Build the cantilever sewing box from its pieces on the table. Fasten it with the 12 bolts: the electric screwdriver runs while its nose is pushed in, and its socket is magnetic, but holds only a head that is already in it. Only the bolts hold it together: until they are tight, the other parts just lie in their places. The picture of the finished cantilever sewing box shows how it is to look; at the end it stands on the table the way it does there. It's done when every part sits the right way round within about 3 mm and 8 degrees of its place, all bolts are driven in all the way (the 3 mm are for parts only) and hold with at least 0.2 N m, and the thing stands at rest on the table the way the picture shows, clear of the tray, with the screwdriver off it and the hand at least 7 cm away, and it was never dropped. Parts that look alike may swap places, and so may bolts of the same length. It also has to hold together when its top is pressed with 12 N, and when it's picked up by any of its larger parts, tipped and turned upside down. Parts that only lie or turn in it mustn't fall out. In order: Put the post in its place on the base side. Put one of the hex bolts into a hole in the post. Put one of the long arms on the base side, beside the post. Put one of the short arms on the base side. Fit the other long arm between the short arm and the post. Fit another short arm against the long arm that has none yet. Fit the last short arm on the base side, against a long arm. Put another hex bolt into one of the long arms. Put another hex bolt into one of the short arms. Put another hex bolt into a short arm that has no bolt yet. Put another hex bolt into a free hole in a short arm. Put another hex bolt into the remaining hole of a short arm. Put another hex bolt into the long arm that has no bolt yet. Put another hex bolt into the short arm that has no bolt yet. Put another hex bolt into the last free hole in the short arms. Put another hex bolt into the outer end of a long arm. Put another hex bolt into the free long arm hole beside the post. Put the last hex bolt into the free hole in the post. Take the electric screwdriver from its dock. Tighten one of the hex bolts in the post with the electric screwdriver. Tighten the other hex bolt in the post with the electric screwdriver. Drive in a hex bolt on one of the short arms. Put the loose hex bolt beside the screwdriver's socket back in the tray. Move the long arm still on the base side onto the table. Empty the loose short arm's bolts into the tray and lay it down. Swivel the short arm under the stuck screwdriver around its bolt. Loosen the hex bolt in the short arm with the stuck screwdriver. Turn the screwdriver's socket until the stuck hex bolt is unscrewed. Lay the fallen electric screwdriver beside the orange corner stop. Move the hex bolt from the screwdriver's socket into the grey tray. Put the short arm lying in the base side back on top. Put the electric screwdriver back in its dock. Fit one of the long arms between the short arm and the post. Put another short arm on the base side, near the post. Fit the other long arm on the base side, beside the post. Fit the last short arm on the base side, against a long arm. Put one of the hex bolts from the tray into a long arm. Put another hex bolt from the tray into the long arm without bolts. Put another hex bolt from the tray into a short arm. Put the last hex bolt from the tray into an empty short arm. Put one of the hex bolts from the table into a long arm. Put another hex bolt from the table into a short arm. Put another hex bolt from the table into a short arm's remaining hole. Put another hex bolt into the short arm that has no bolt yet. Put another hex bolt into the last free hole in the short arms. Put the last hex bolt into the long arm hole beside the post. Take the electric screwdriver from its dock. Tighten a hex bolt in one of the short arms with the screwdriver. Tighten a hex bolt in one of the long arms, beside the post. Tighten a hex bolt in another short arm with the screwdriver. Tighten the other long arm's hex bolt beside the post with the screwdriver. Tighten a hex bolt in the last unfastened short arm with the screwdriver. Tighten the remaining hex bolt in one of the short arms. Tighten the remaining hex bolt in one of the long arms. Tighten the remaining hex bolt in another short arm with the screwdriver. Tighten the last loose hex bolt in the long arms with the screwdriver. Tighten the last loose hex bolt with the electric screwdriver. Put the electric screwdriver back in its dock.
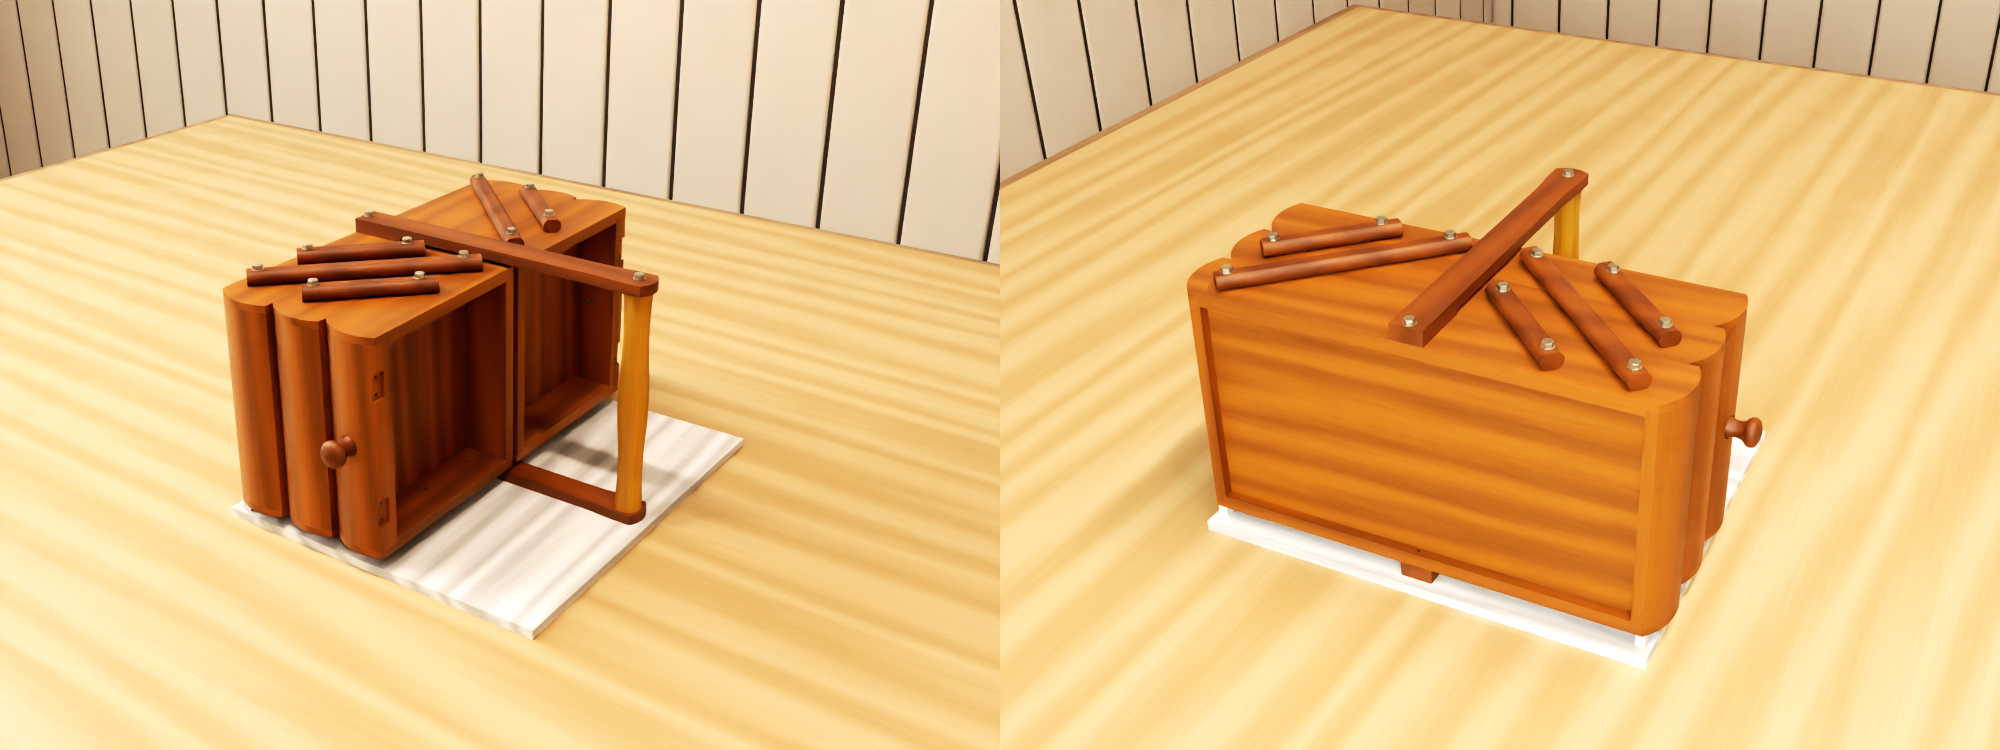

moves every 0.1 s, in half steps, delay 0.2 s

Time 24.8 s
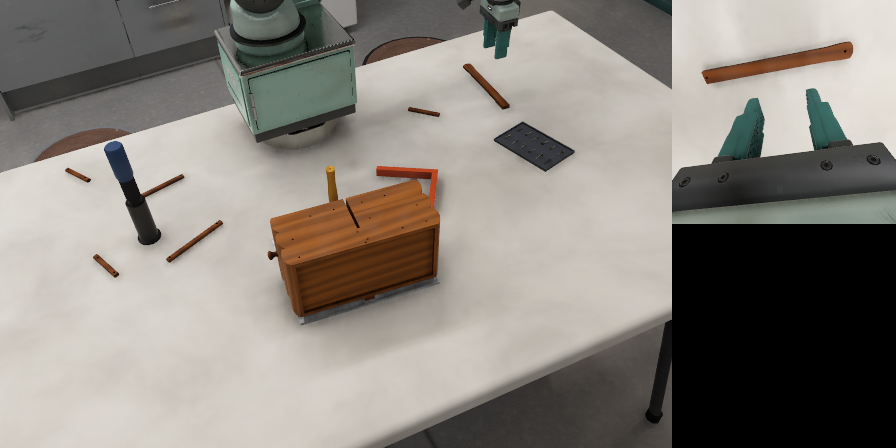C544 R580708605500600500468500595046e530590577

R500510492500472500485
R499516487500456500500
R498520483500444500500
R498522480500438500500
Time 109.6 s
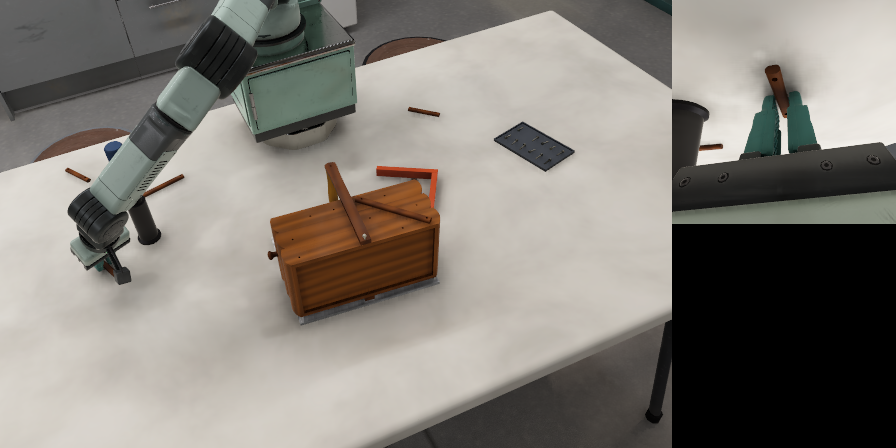C544 R365728466464587534431500427013e443628479

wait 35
R501488501
R501470501
R523456492492494491500
R554450482484488480500
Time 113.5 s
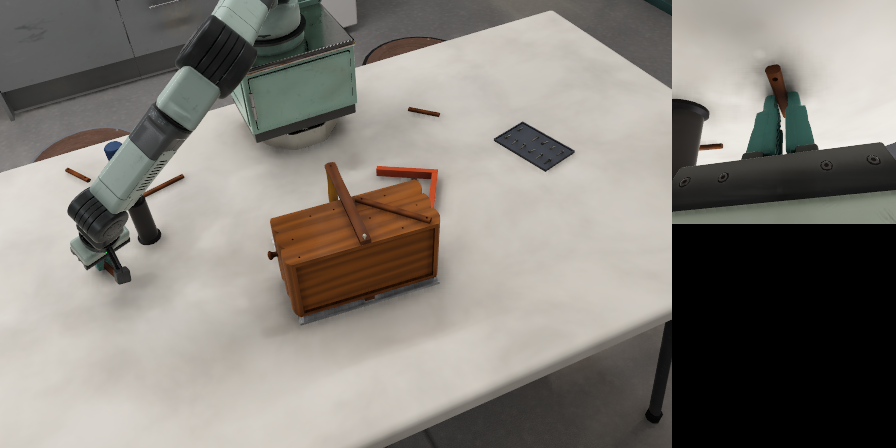C544 R366726466464587534431500427011e443625479

R577446469476482471500
R586446460473478465500
R586448455476476462500
R591446451474476461500
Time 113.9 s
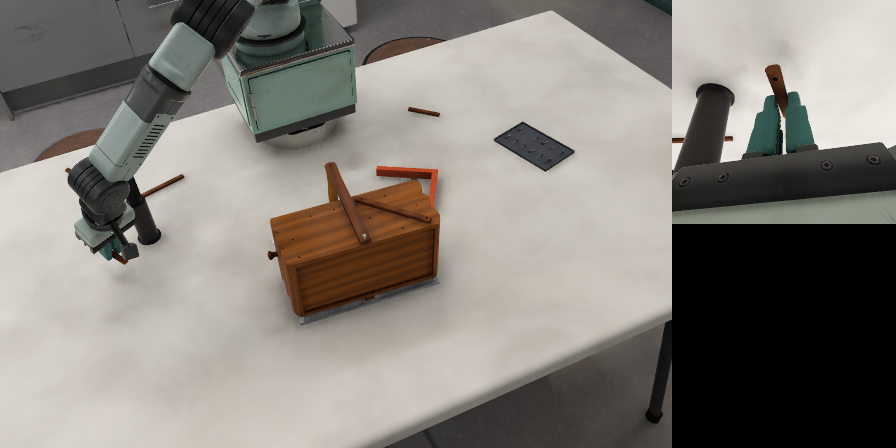C544 R378715461476595518440500420011e443602484

R594446454476478460500
R593448459479478460500
R597448464482478460500
R600448469483478458500
